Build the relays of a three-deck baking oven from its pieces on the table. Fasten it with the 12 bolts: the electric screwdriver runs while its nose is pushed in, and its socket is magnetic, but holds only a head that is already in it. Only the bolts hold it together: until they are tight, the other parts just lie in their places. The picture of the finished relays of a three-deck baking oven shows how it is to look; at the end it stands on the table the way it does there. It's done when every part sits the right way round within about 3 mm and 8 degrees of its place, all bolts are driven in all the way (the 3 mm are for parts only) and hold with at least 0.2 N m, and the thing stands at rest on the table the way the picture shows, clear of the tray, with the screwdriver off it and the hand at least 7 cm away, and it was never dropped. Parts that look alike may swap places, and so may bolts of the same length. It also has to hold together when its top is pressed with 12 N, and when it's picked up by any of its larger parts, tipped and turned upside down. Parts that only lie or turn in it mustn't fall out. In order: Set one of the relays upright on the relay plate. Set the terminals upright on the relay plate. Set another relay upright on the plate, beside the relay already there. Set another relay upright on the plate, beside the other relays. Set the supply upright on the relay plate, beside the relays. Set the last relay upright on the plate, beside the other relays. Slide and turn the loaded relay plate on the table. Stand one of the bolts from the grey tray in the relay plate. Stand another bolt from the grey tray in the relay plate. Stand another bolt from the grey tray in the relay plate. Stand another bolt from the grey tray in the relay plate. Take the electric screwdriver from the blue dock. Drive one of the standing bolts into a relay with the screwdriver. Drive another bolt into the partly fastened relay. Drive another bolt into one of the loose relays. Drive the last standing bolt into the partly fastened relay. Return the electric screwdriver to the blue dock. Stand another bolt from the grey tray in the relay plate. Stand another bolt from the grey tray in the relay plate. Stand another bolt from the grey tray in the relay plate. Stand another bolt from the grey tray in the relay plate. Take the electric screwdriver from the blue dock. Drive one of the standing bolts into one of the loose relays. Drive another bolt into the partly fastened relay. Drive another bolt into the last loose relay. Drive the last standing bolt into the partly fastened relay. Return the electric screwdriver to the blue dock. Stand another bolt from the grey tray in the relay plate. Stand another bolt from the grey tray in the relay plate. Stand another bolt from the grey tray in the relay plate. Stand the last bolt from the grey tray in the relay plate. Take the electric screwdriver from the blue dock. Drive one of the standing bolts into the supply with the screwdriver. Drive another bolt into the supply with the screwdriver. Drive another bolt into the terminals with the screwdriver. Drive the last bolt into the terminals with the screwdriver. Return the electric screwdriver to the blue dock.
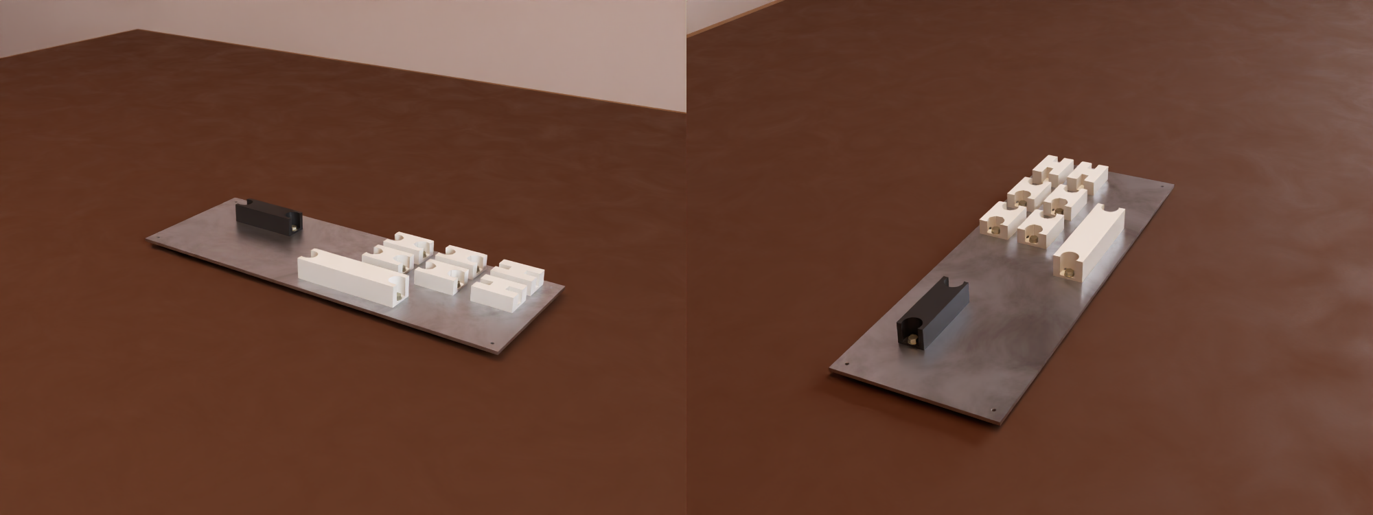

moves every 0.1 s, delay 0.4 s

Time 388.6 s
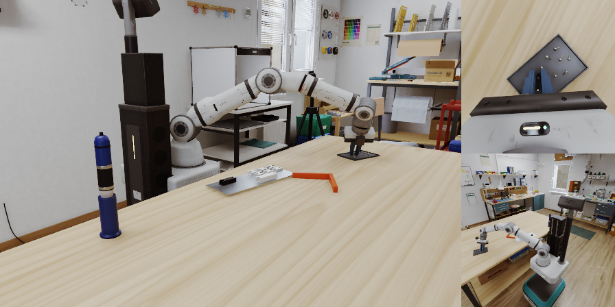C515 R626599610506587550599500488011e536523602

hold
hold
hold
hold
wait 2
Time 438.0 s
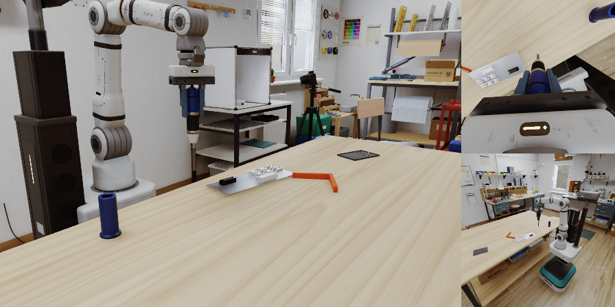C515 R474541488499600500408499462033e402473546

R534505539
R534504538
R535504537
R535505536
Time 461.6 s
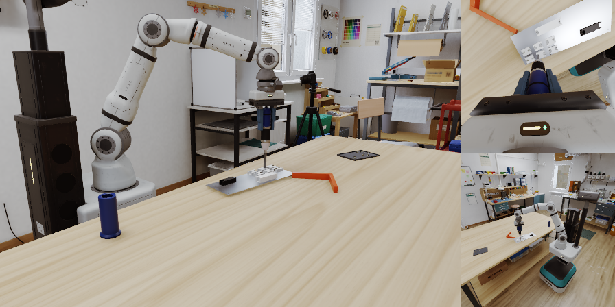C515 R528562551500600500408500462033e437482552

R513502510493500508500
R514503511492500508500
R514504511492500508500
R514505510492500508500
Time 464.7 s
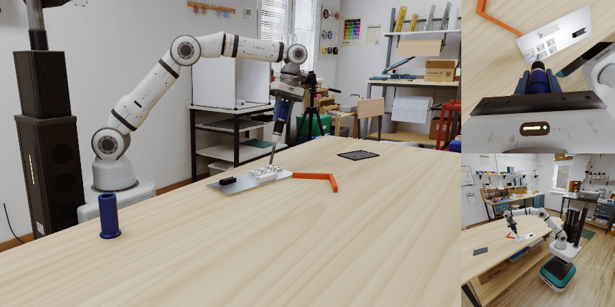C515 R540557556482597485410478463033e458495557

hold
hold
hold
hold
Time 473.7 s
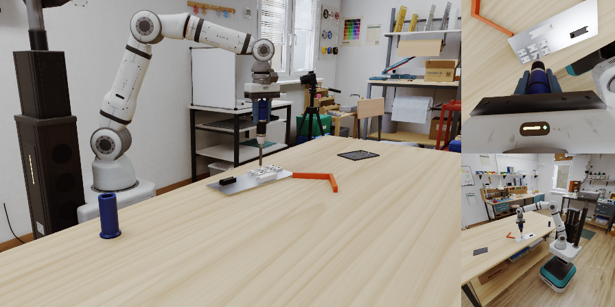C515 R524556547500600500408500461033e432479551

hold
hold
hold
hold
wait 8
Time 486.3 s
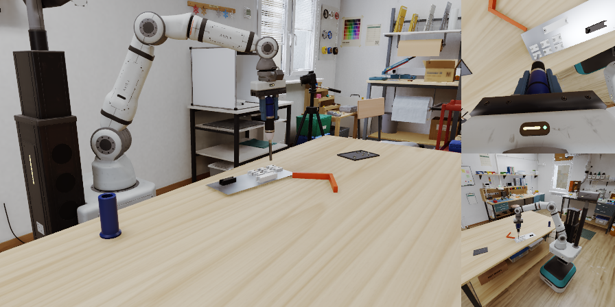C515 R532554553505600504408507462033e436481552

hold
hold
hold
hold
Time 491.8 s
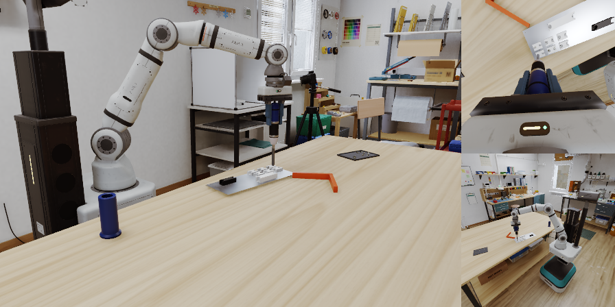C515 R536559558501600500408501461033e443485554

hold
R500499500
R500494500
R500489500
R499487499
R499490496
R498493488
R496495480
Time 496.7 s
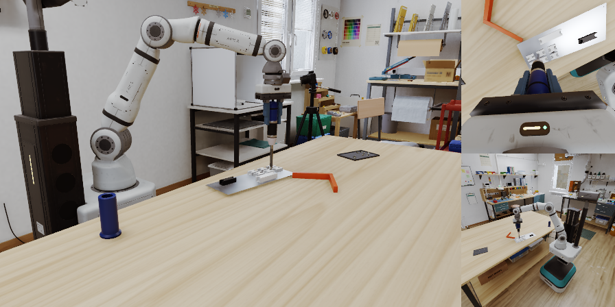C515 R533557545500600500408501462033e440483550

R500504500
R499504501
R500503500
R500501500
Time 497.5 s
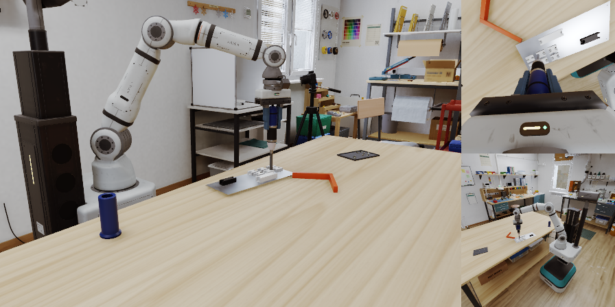C515 R532561545500600500408500462033e441484550

hold
hold
hold
hold
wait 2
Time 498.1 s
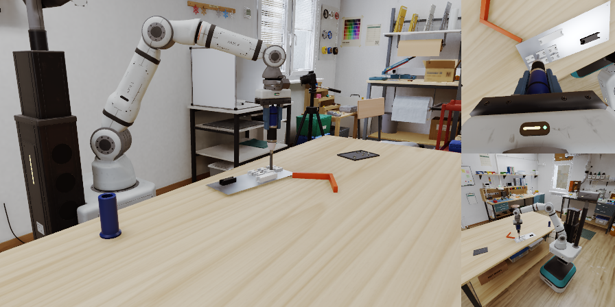C515 R533561545500600500408500462033e441484550

R500501500
R500503500
R500504500
R500504500
hold
R500503500
R500504500
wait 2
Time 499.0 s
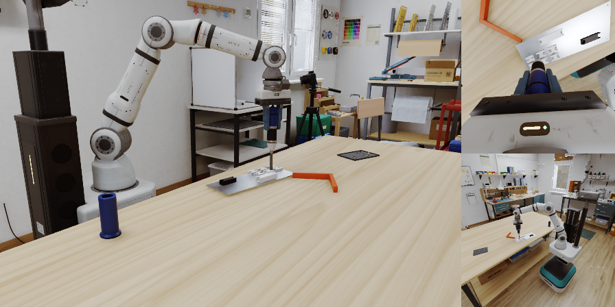C515 R532561545500600500408500462033e441484550

hold
R500504500
hold
hold
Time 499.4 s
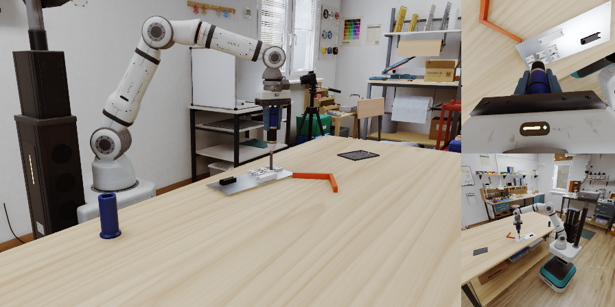C515 R532561545500600500408500462033e441484550

hold
R500504500
hold
hold
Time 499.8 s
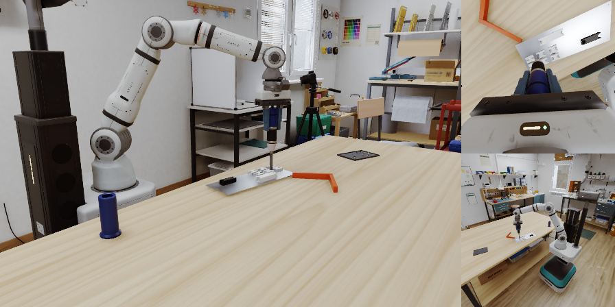C515 R532562545500600500408501462033e441484550

hold
R500504500
hold
hold
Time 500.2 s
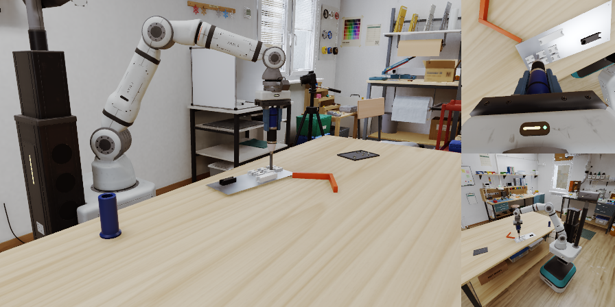C515 R532562545500600500408501462033e441484550

hold
R500504500
hold
hold
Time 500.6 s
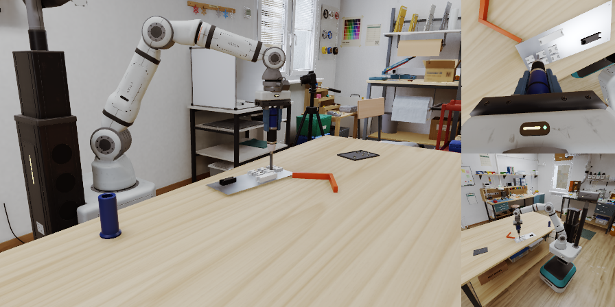C515 R532562545500600500408501462033e441484550

hold
R500504500
hold
hold
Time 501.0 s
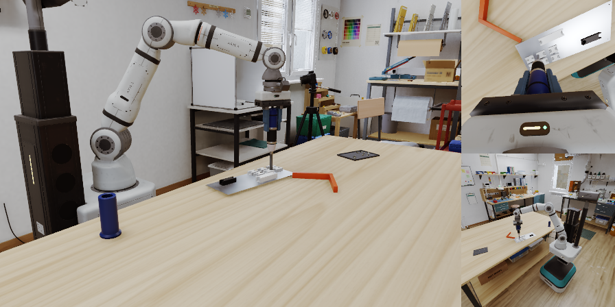C515 R532562545501600500408501462033e441484550

R500504500
hold
hold
hold
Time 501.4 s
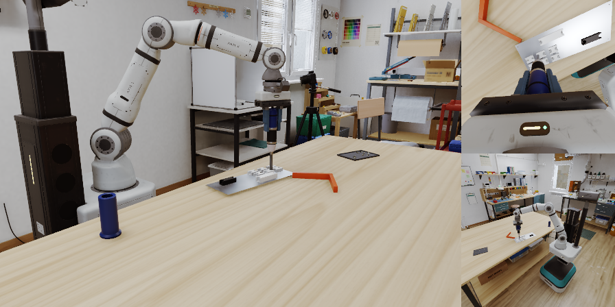C515 R532562545501600500408501462033e441484550

R500504500
hold
hold
hold
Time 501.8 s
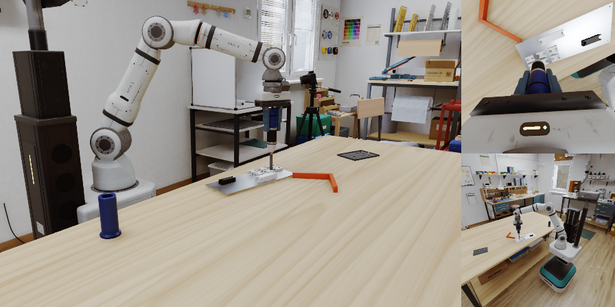C515 R532562545501600500408501461033e441484550

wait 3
R500502501
R500499501
R501498502500500501500
R503499503499500502500
R506501506497500504500
R509501509495500506500
R511502511494500508500
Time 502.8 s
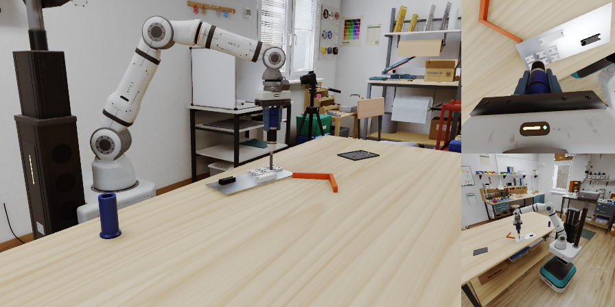C515 R532562546500600500408500462033e441484550

R513503512493500509500
R513503512493500509500
R513504511493500509500
R512505510493500509500
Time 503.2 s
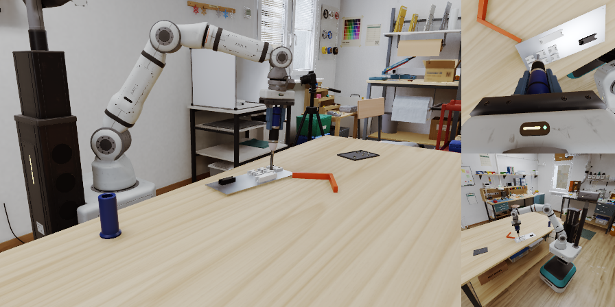C515 R535562548493599493408490462033e446487552

R512506510493500509500
R510506509494500508500
R508505507495500506500
R505502504497500504500
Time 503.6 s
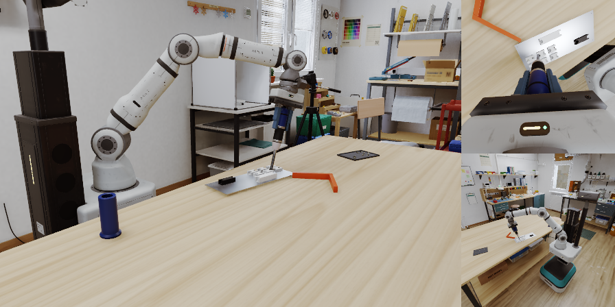C515 R541563553478596481411472464033e459496557

R502499501
R501493500
R502486500
R503487501
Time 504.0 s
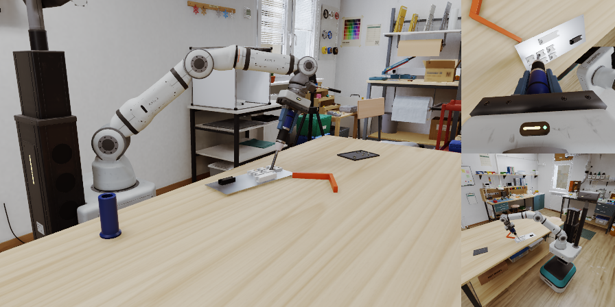C515 R545565556467590472415459467033e470507561

hold
hold
hold
hold
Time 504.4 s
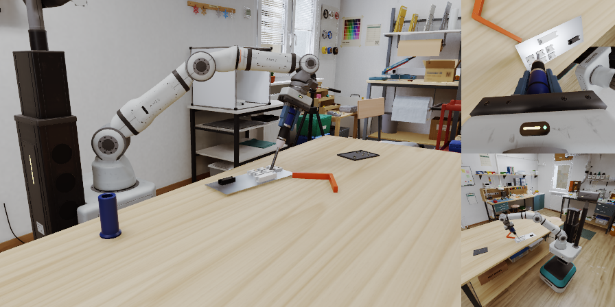C515 R546562556467590472415459467033e472510562

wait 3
R500497500
R499494499501500499500
R497490498503500496500
R495486496507500491500
R493484493511500487500
R492485490514500484500
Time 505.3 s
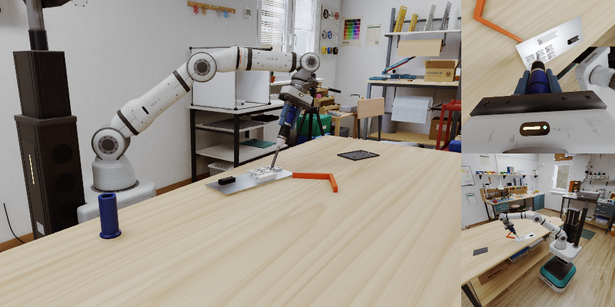C515 R546561556467590472415459467033e473510562

R492489490514501484500
R493494491512501486500
R495499494509500490500
R497501496505500494500
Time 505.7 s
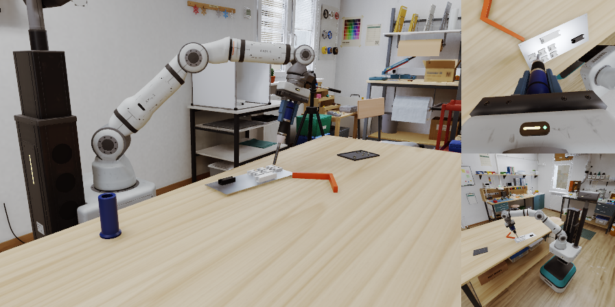C515 R544557555478596481411472464033e464501558

hold
R500500500
hold
hold
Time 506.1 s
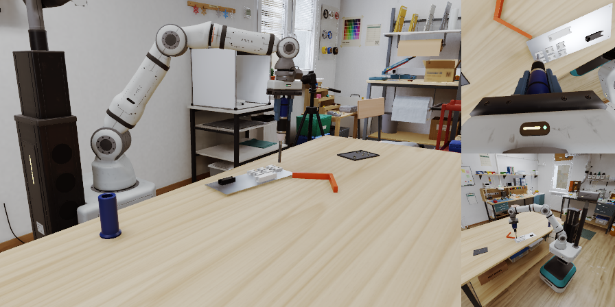C515 R541554551498600498408497462032e450489552

hold
hold
hold
hold
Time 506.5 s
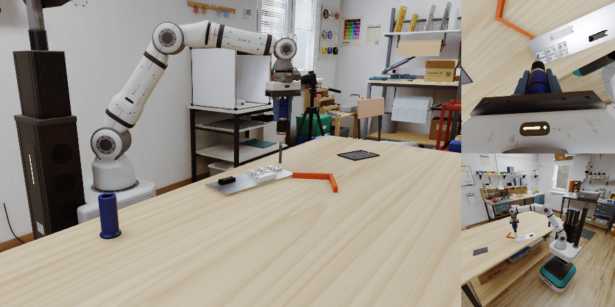C515 R541555551500600500408500462032e448488552

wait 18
R499500501
R498503501
R497505502
R497505502
R498504502
R499503501
hold
hold
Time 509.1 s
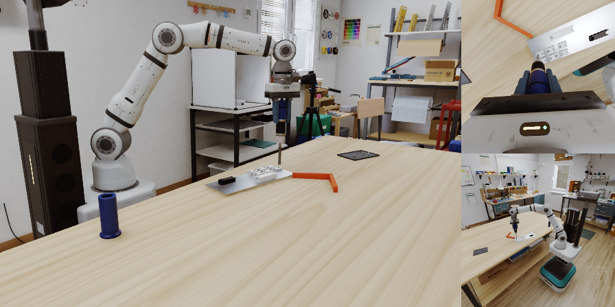C515 R541557551500600500408500462032e448488552

hold
hold
hold
hold
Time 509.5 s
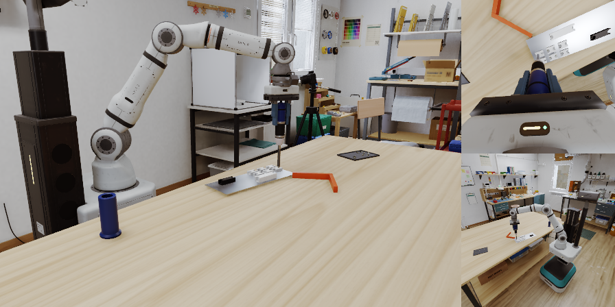C515 R540558552500600500408500462032e448487552

R499500500
R500501501
R500501501
R500501500500499500500
R500501500500491500500
R500501500500478500500
R500500500500466500500
R500500500500458500500
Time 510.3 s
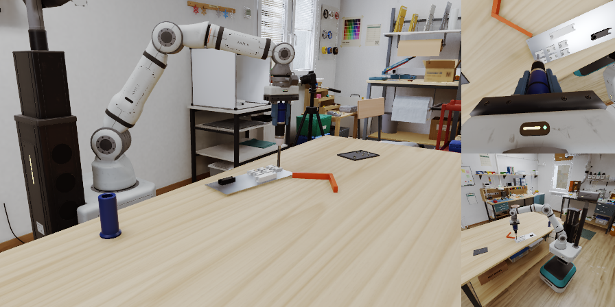C515 R540559552500600500408500462032e448487552

R500501500500457500500
R500499500500462500500
R500499500
R500500500500506500500
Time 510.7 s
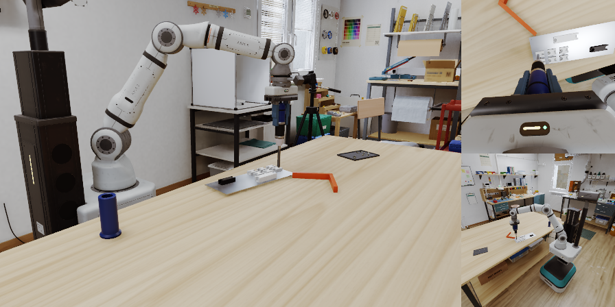C515 R540559552500600500422500437032e448487552

R500500500500528500500
R499500500500541500500
R500500500500544500500
R500500500500540500500
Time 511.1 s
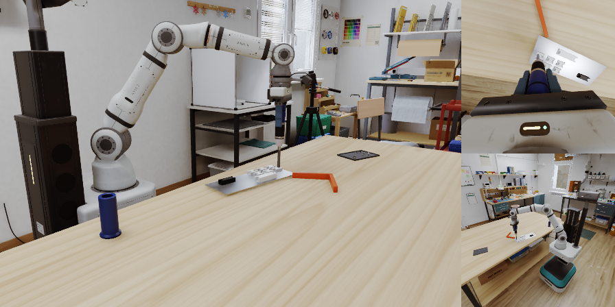C515 R540559552500600500461500408032e448487552

R500500499500530500500
R500500499500515500500
hold
R500500500500500500500
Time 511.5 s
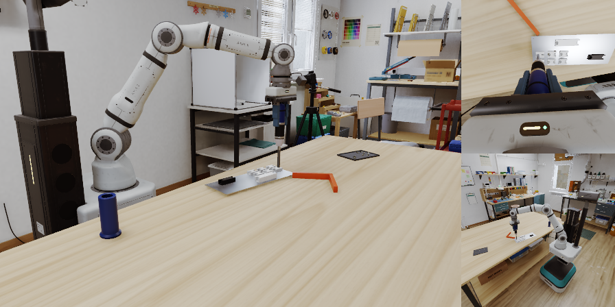C515 R540559552500600500421500438032e448487552

hold
hold
hold
hold
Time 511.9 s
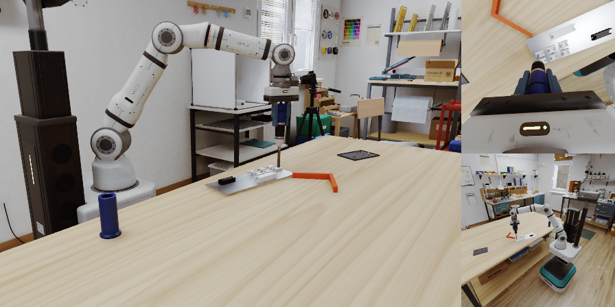C515 R540559552500600500408500462032e448488552

R500497500
R500491500
R500487500
R499489500
R495493497
R490494492
R483494486
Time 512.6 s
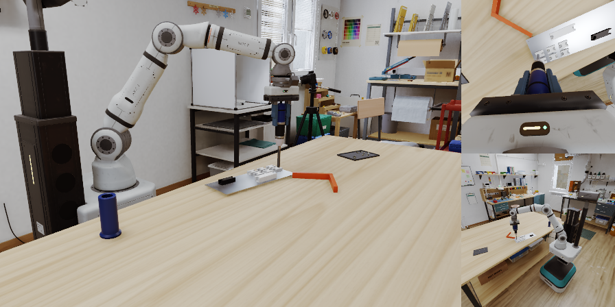C515 R540558552500600500408500461032e448487552

R477496483
R476499482
R479502483
R487504488
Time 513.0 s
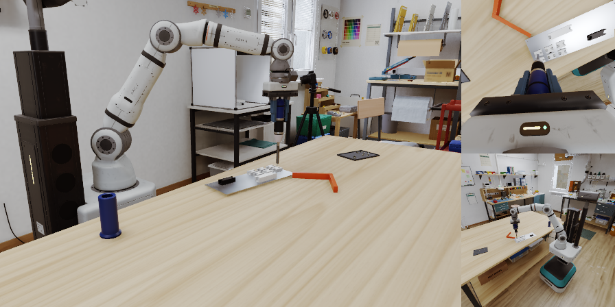C515 R538555551500600500408500461032e445486552

R493503493
R498501497
hold
hold
